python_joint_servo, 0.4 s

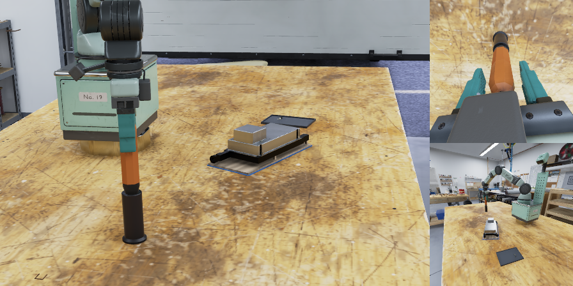R joints 57 52 -16 74 15 55 -92, 239 -579 202, 0 -2 -100, 29 -96 2, 56. Camera 637 -1728 570, -19 94 -30, 98 19 -2
arm.servo_j([0.996, 0.909, -0.285, 1.293, 0.261, 0.961, -1.613])
arm.gripper.move(0.056)

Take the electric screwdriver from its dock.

arm.servo_j([0.997, 0.916, -0.282, 1.300, 0.262, 0.945, -1.614])
